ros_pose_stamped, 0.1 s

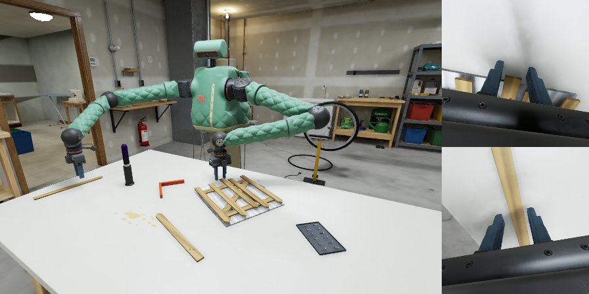R 907 -319 54, 1 0 -100, 18 98 0, 38. L 517 313 24, 0 0 -100, -86 52 0, 38. Base. Camera 1442 838 539, -83 -47 -31, -49 87 0
right_pose: {position: {x: 0.9066, y: -0.3190, z: 0.0545}, orientation: {x: 0.090, y: 0.996, z: -0.001, w: 0.003}}
right_gripper: {position: 0.0377}
left_pose: {position: {x: 0.5174, y: 0.3132, z: 0.0241}, orientation: {x: -0.491, y: 0.871, z: 0.000, w: 0.003}}
left_gripper: {position: 0.0377}
base: {forward: 0.0000, left: 0.0000, turn_left: 0.000}

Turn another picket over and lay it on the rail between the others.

right_pose: {position: {x: 0.9066, y: -0.3189, z: 0.0546}, orientation: {x: 0.090, y: 0.996, z: -0.001, w: 0.003}}
left_pose: {position: {x: 0.5175, y: 0.3131, z: 0.0246}, orientation: {x: -0.488, y: 0.873, z: 0.000, w: 0.002}}
left_gripper: {position: 0.0097}
